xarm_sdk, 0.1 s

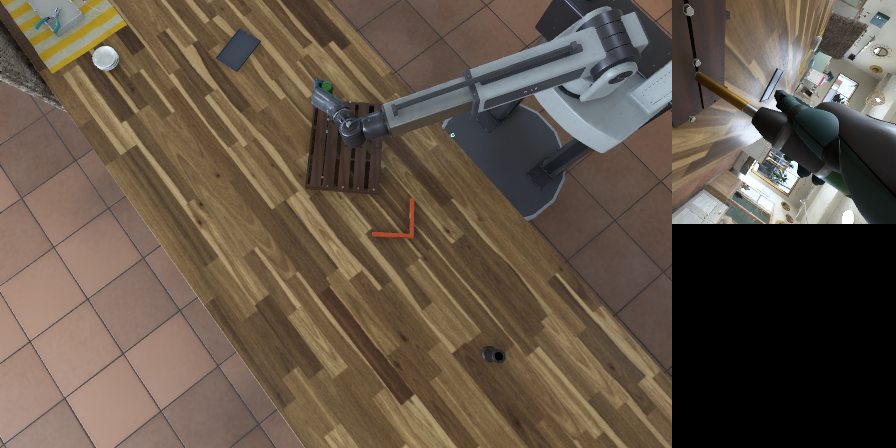R 598 -474 165, -72 -64 -26, 68 -72 -12, 0, tips 65 97 78, 21 43 87, 5 34 82, -11 34 77, -28 41 73. Base. Camera 1005 122 1434, -11 -17 -98, -79 61 -2
arm.set_servo_cartesian([598.4, -474.4, 164.8, -156.0, 73.3, 66.4])
arm.set_gripper_position(0)
arm.move_thumb(64.7, 96.5, 78.2)
arm.move_index(21.2, 42.8, 87.4)
arm.move_middle(4.8, 34.1, 81.8)
arm.move_ring(-11.2, 33.7, 77.4)
arm.move_little(-27.7, 41.1, 73.2)
base.move(0.0, 0.0, 0.0)

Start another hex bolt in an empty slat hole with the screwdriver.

arm.set_servo_cartesian([599.1, -474.4, 164.0, -155.9, 73.2, 66.4])
arm.move_thumb(64.9, 95.5, 79.4)
arm.move_index(21.3, 40.4, 81.0)
arm.move_middle(5.0, 33.7, 73.9)
arm.move_ring(-11.4, 33.7, 71.9)
arm.move_little(-27.4, 40.5, 71.6)
